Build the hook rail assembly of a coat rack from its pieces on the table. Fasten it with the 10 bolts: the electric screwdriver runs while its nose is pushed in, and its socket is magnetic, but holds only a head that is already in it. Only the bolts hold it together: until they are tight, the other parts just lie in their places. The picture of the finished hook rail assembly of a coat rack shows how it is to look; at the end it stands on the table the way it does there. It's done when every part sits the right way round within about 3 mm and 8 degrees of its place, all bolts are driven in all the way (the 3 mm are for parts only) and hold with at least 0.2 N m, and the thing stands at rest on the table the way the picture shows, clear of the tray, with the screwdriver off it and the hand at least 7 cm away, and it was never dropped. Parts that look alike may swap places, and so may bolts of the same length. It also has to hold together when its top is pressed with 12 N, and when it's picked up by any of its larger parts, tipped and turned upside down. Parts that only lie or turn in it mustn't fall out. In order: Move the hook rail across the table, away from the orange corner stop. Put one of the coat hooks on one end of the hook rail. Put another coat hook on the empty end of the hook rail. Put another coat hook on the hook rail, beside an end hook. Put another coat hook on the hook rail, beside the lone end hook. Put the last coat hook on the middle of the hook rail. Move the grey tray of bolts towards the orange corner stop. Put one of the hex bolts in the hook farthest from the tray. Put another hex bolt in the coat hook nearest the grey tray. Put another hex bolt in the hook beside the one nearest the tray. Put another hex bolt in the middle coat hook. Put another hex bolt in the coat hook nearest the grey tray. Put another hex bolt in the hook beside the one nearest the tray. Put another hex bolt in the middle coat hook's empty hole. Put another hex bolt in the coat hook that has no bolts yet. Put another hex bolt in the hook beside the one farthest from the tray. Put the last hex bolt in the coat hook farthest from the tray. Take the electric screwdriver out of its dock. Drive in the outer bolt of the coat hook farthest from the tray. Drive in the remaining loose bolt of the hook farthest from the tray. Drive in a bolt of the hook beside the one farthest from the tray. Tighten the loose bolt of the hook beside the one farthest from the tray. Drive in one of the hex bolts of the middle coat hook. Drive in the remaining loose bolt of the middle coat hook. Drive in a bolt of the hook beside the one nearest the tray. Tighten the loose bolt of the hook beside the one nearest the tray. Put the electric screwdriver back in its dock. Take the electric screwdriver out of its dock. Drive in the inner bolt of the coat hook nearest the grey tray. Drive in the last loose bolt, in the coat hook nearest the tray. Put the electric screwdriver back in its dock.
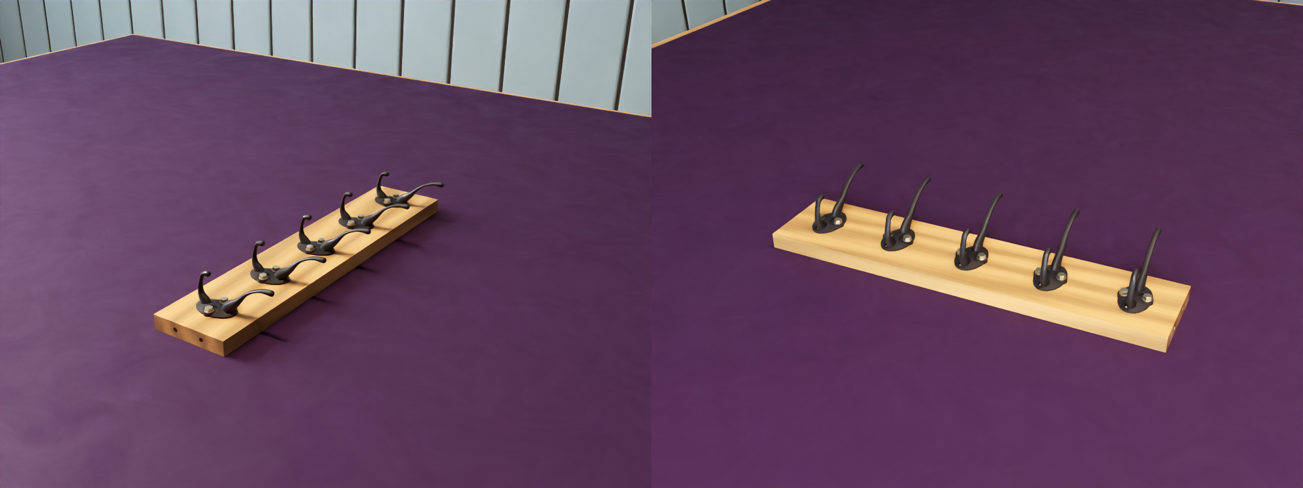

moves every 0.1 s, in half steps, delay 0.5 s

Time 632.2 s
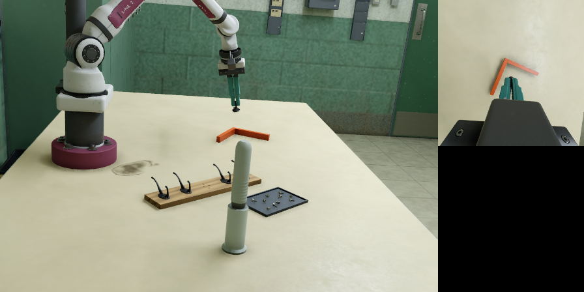C518 R520594659520597513597482486004

R527500424504538501500
R525498424502538502500
R523498425502538502500
R519500425502538502500
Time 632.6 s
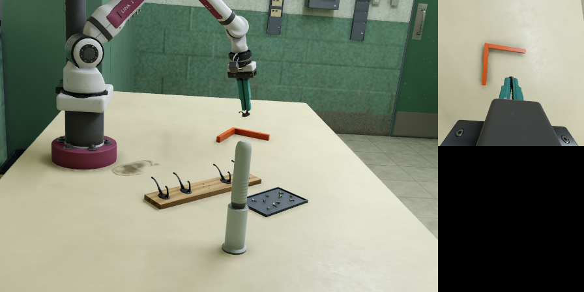C518 R529594644521597510590484459004

R513502426502538502500
R511502424502538502500
R508502420504538501500
R506500421504538501500
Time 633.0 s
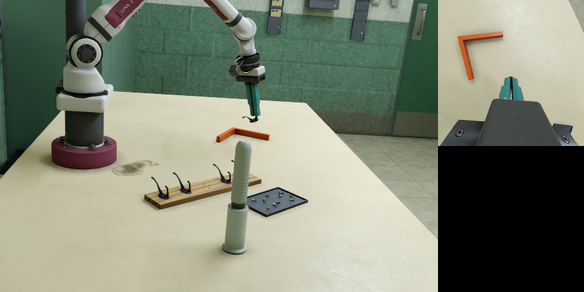C518 R534594631522597508577487438004

R504500421502538502500
R498502420502538504500
R494504420502540504500
R490506423502540504500
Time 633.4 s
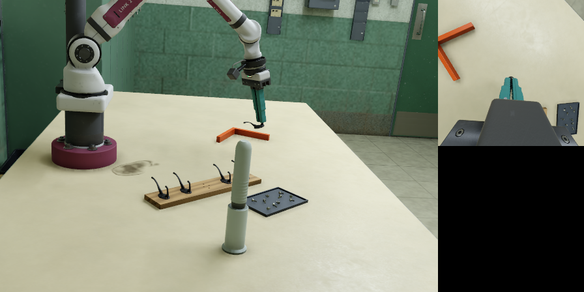C518 R538594612523597504554491416004

R488506423502538502500
R485506425502538502500
R479506428502538504500
R475508429502538504500
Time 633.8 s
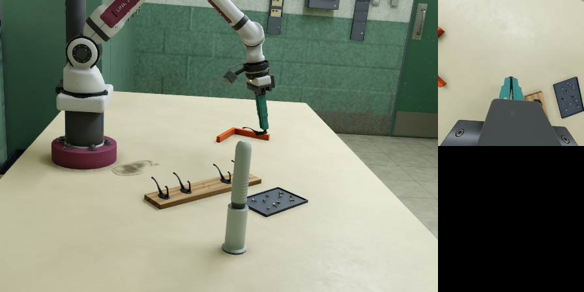C518 R539594595522598501529495404004

R471510431502538504500
R469510433503538506500
R465512434503538506500
R463512434505538505500
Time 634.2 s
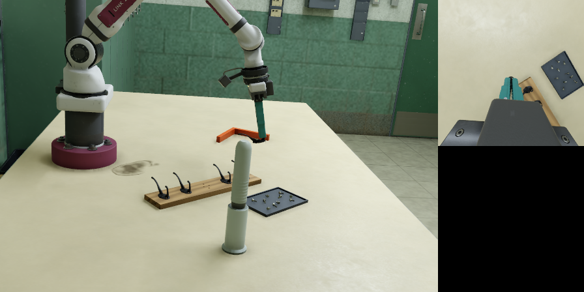C518 R536595579520598498501498400004

R460514437505538505500
R454516441503538506500
R449520448503538508500
R440524453503536510500
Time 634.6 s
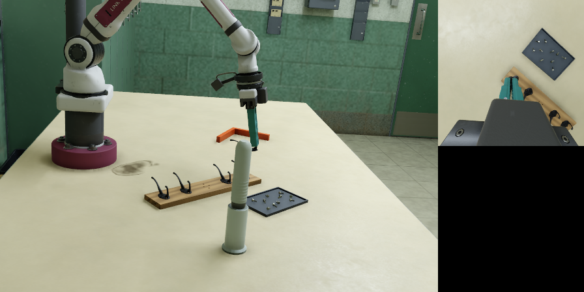C518 R531597564516599496473501404004

R434526458505536511500
R437530468505532511500
R443536479506526513500
R458538487503518512500
